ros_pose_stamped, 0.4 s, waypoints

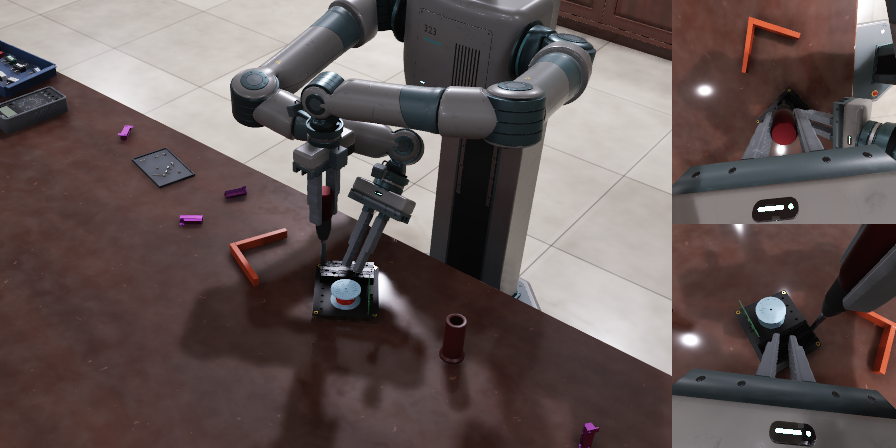R 555 78 51, 61 0 -79, 0 -100 0, 18. L 592 26 174, 0 1 -100, -100 0 0, 37. Base. Camera 1709 943 1217, -63 -50 -60, -63 77 2
right_pose: {position: {x: 0.5553, y: 0.0775, z: 0.0514}, orientation: {x: 0.947, y: -0.001, z: 0.321, w: 0.001}}
right_gripper: {position: 0.0176}
left_pose: {position: {x: 0.5920, y: 0.0257, z: 0.1743}, orientation: {x: -0.708, y: 0.706, z: 0.002, w: 0.003}}
left_gripper: {position: 0.0375}
base: {forward: 0.0000, left: 0.0000, turn_left: 0.000}

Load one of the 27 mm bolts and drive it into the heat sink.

right_pose: {position: {x: 0.5551, y: 0.0773, z: 0.0485}, orientation: {x: 0.948, y: 0.000, z: 0.318, w: 0.002}}
left_pose: {position: {x: 0.5917, y: 0.0256, z: 0.1670}, orientation: {x: -0.708, y: 0.706, z: 0.001, w: -0.002}}
left_gripper: {position: 0.0275}
base: {forward: 0.0000, left: -0.0001, turn_left: 0.000}
